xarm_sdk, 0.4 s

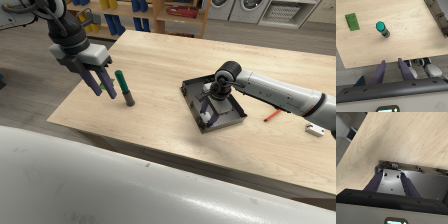R 475 -85 42, 0 0 -100, 86 52 0, 64. L 370 300 226, 0 -1 -100, 0 -100 1, 46. Base. Camera 138 17 560, 53 13 -84, 24 -97 0
right.set_servo_cartesian([475.4, -85.3, 42.1, -179.8, 0.2, 121.2])
right.set_gripper_position(424)
left.set_servo_cartesian([370.2, 299.9, 226.0, 179.7, -0.1, -0.1])
left.set_gripper_position(307)
base.move(0.0, 0.0, 0.0)

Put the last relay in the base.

right.set_servo_cartesian([475.8, -86.2, 81.8, -179.8, 0.2, 121.2])
left.set_servo_cartesian([370.0, 299.3, 259.0, 179.7, -0.1, -0.1])
